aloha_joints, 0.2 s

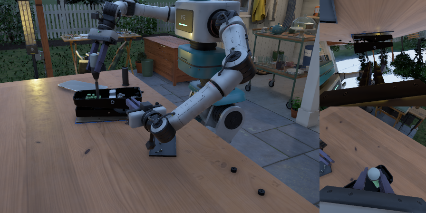R joints 100 12 -94 82 -97 65 -144, 577 68 997, 39 30 -87, 62 -79 0, 37. L joints 52 64 -87 67 5 80 -126, 462 266 906, 17 -98 0, 98 17 0, 10. Torso joints 348. Base. Camera 646 1205 1282, -28 -88 -38, -95 30 0
[0.913, 1.122, -1.522, 1.162, 0.081, 1.388, -2.194, 0.07, 1.738, 0.207, -1.639, 1.433, -1.697, 1.126, -2.519, 0.29, 0.348, 0.000, 0.000, 0.000]

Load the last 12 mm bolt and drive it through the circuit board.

[0.913, 1.122, -1.522, 1.163, 0.081, 1.388, -2.194, 0.08, 1.733, 0.212, -1.642, 1.441, -1.703, 1.119, -2.515, 0.21, 0.348, 0.000, 0.000, 0.000]
